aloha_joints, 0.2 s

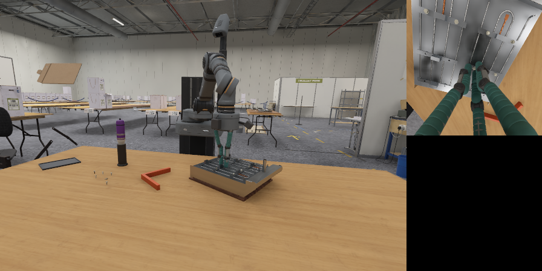R joints -36 13 37 90 -16 62 66, 562 255 836, -1 1 -100, 87 49 0, 12. Torso joints 659. Base. Camera 1297 303 1086, -97 -18 -19, -19 98 2
[-0.624, 0.224, 0.654, 1.563, -0.277, 1.086, 1.157, 0.09, 0.659, 0.000, 0.000, 0.000]

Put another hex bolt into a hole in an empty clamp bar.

[-0.623, 0.222, 0.649, 1.560, -0.280, 1.096, 1.154, 0.17, 0.659, 0.000, 0.000, 0.000]
